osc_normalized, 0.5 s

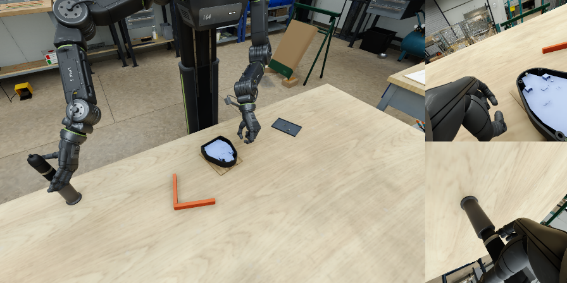R 396 -734 141, -7 -95 -30, 79 13 -60, 81, tips 12 -10 103, 17 86 105, 3 90 105, -10 90 102, -23 88 86. L 486 -109 44, 3 -34 -94, -100 -8 0, 5, tips 14 -27 91, 15 -51 92, 6 -37 62, -9 -34 56, -18 -33 50. Base. Camera 947 -495 617, -63 34 -70, 49 87 -1

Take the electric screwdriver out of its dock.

[-0.022, 0.309, 0.131, 0.000, 0.000, 0.000, -1.00, 0.000, 0.000, 0.000, 0.000, 0.000, 0.000, 0.000, 0.000, 0.000, 0.000, 0.000, 0.000, 0.000, 0.000, 0.000, 0.000, 0.000, 0.000, 0.000, 0.000, 0.000, 0.88, 0.000, 0.000, 0.000, 0.000, 0.000, 0.000, 0.000, 0.000, 0.000, 0.000, 0.000, 0.000, 0.000, 0.000, 0.000, 0.000, 0.000, 0.000]
